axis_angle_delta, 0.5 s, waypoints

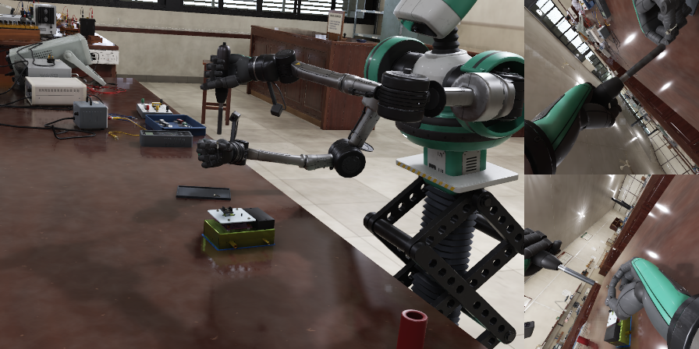R 590 -163 163, 9 97 23, 100 -10 0, 0, tips 18 40 106, 19 53 107, 7 44 67, -10 41 60, -22 40 54. L 654 -153 335, 99 -8 -11, 10 98 15, 0, tips 35 -64 103, 20 -39 66, 6 -38 66, -10 -34 62, -22 -32 59. Base. Camera 1105 1400 540, -37 -89 -26, -93 36 8

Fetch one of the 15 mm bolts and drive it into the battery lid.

right position: 0.1 1.6 1.2; rotation: 0.68 -0.73 0.10 0.6; thumb: 0.0 0.1 -0.1; index: 0.0 -0.2 -0.1; middle: 0.0 0.0 0.0; ring: 0.0 0.0 -0.1; little: 0.0 0.0 0.0
left position: -0.1 0.0 0.1; rotation: -0.30 0.95 0.03 0.3; thumb: 0.0 -0.1 -0.1; index: 0.0 -0.7 -0.7; middle: 0.0 -0.7 -0.7; ring: -0.1 -0.8 -0.8; little: -0.1 -0.9 -1.2
base: 0.0 0.0 0.0
